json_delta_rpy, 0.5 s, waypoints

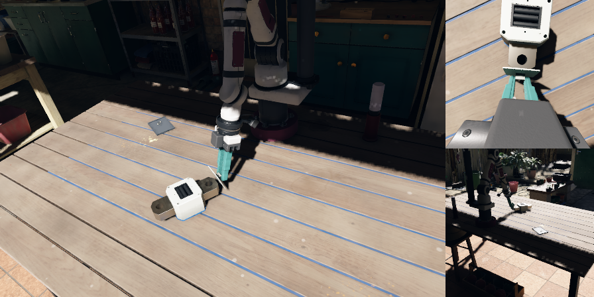R 344 6 59, 24 -14 -96, -49 -87 1, 17. Camera 872 454 650, -63 -51 -59, -54 83 -14

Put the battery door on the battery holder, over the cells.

{"arm": {"position": {"x": 3.2, "y": -1.2, "z": 59.5}, "rotation": {"roll": 2.2, "pitch": 3.7, "yaw": 10.0}, "grip": 0.00}}
